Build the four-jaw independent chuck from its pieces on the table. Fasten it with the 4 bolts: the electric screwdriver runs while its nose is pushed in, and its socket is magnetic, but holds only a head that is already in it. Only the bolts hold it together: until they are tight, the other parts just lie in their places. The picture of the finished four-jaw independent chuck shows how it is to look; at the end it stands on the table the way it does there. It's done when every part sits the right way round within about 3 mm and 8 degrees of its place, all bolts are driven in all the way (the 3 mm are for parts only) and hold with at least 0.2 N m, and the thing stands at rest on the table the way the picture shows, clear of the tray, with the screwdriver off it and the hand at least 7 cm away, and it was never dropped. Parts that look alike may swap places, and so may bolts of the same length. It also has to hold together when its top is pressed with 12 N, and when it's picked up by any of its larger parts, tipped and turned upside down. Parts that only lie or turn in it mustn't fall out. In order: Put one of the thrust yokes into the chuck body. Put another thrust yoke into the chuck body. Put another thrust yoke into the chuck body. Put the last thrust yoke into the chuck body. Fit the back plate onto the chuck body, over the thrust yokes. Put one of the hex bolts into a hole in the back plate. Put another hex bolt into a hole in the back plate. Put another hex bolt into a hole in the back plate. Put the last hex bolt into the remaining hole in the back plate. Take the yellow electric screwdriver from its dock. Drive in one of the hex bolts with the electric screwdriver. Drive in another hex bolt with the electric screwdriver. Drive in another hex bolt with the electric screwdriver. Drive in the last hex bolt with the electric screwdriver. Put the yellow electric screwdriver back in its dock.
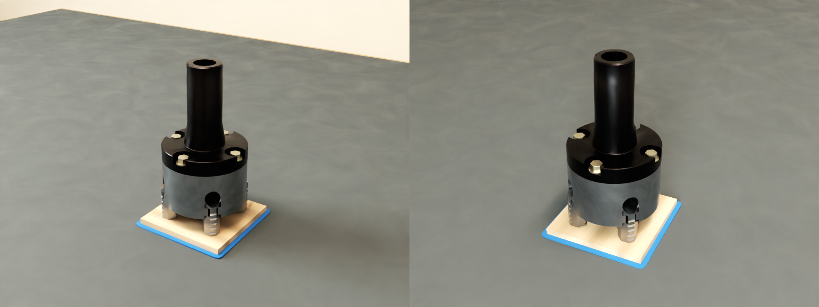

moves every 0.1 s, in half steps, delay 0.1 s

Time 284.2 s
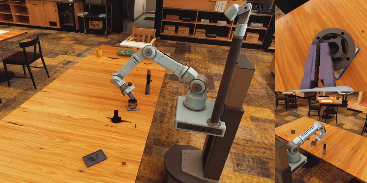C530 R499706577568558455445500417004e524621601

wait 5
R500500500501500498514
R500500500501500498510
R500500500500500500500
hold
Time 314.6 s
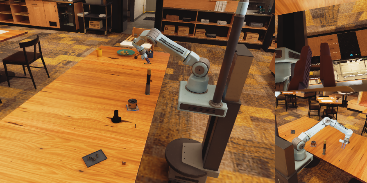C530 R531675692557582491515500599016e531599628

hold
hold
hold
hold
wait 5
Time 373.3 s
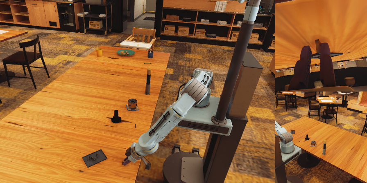C530 R488720438443582508486500401015e564614449

hold
hold
hold
hold
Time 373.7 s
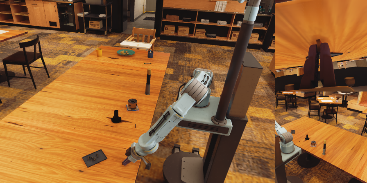C530 R488720438443582508486500401004e564614449

hold
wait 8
R499498502500502494500
R499494502499506487500
R497490501495510479500
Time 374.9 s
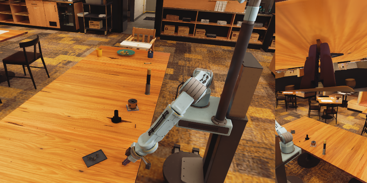C530 R488720438446584509484501401004e563613450

R500492500493510472500
R498494499493512468500
R497498501493512468500
R500498500491512467500
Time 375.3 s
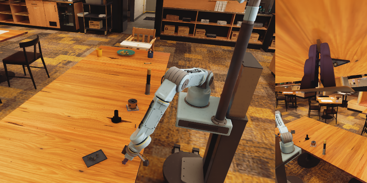C530 R487718438465593509476500403004e545606462

R500500500489514466500
R498500499489514466500
R498502499488512468500
R498502499488512468500
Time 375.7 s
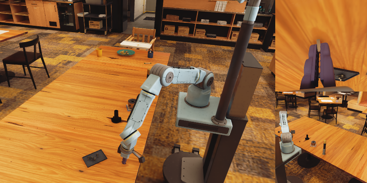C530 R487718438490599504466500406004e530607476

R499500502486512467500
R499500502486514469500
R497500501486514469500e457536552
R500502500484512468500
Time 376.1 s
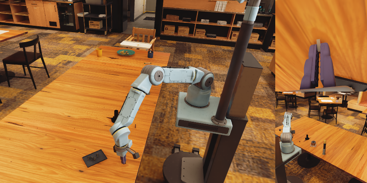C530 R487718438513599494457500410004e520612487

R499502502483512470500
R500502500483514470500
R500502500483514470500
R499502502483512472500
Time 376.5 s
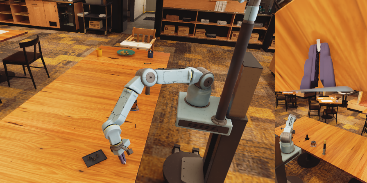C530 R487718438534592480448501414004e512621497

R499500502480512473500
R498500499480512473500
R498502499480514473500
R500502500480514473500
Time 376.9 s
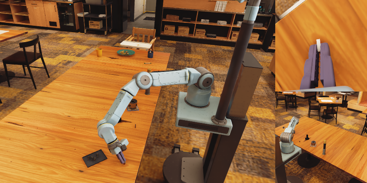C530 R487718438549579464441500420004e508631505

R499500502479512475500
R497504501480510478500
R500508500484510481500
R500508500488508487500
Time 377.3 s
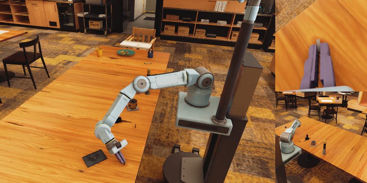C530 R486719438558563448434500425004e506641512

R501506503494504493500
hold
R502502501498500499514
R500502500500498500510
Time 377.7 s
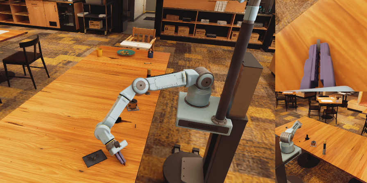C530 R486720438559557444431500427005e505645514

hold
hold
hold
hold
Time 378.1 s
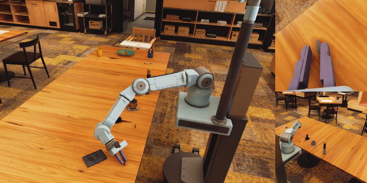C530 R486720438560557444432500427016e505646514

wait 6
R501498498
R499496497501500503500
R499496497508500507500
R500496496514500514500
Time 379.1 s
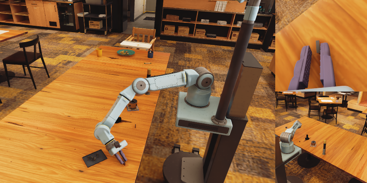C530 R486719438559559445432500427016e505645514

R502496494518500520500
R501496496523500525500
R501498496526500527500
R501498496526502527500
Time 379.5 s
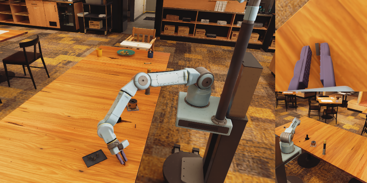C530 R486719437548575455432500427016e506634510

R503500499524500526500
R503498499524500526500
R503498497526500527500
R503498497526500527500
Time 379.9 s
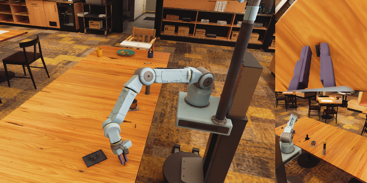C530 R487719436531591471431500427016e511622501

R503500497526500527500e537464445
R503500497526500527500
R503498497524500526500
R503498497524500526500
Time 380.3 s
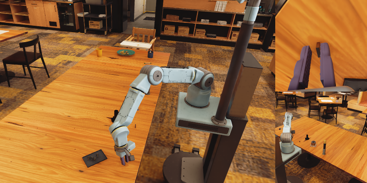C530 R488719436511599490431500427016e519613489

R503500497526500527500
R503500497526500527500
R503498497526500527500
R501500498526500527500
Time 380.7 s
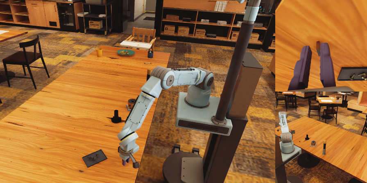C530 R488718435491599509432500427016e531609474

R503500497526500527500
R503500497526500527500
R503500497524500526500
R505500498524500526500
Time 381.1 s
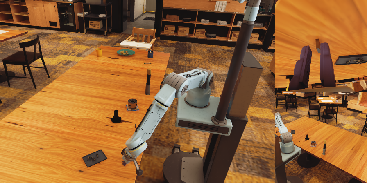C530 R489718435472592527431500427016e545612460

R503498497521500523500
R503500497515500516500
R501500498509500510500
hold
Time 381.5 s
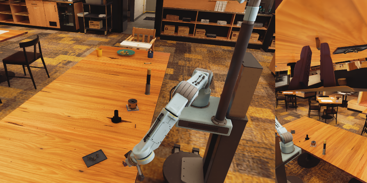C530 R489718434459582539432500427016e556618452

hold
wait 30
R499502502
R499504504
R496508505
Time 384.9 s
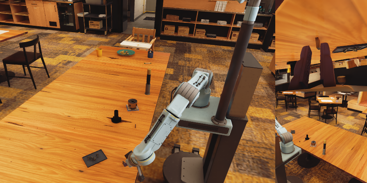C530 R489718434458582539432500427016e557619451

R495512509
R492514510
R495512509
R497508503
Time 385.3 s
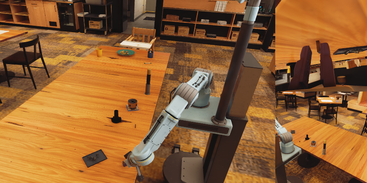C530 R488720436458582540432500427016e556621451

R501502503
R501500503
hold
R500500500500502500484
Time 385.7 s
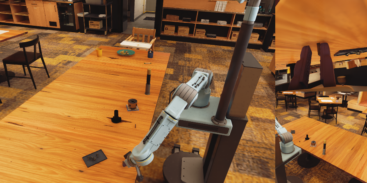C530 R488721437458582539432500427016e555621451

hold
hold
hold
hold
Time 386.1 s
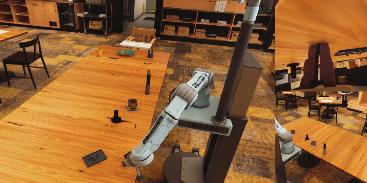C530 R488721437458582540431500428005e555621451

hold
hold
hold
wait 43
R500494500499498497500
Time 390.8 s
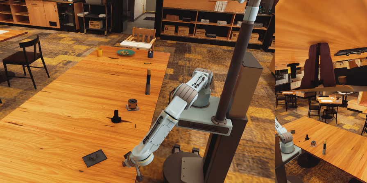C530 R488721437458582540431500428004e555621451

R500486500497496497500
R502476507496492494500
R503472516495488492500
R502468529492484488500
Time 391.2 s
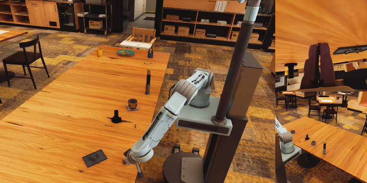C530 R488717438459584536435500424004e555617453

R505468544488480485500
R509474563487476483500
R511482574488474481500
R511486579487474478500
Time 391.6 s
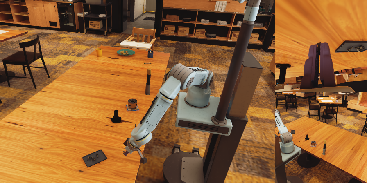C530 R490711449465591522448500415004e550601461

R509486580487474476500
R508488582490474475500
R506490581492474476500
R506488581494472476500
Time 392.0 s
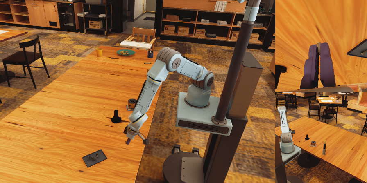C530 R492709466478597509466501406004e537588481

R508488582494472476500
R508490582494474476500
R506492581496474475500e449498633
R506492581497472473500
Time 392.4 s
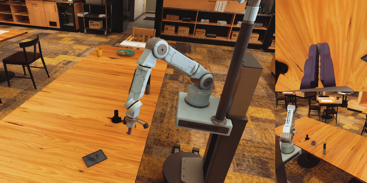C530 R493706484495600501486501401004e525583507

R506490581499474474500
R507488579501474475500
R508488577501474475500
R506490581503474475500
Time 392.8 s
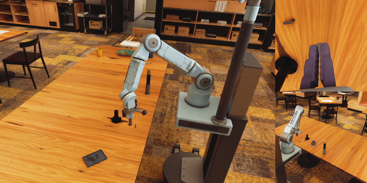C530 R495704502514599502507501400004e518584532

R508490582503472475500
R508488582505472476500
R506490581506474477500
R507490579508474477500
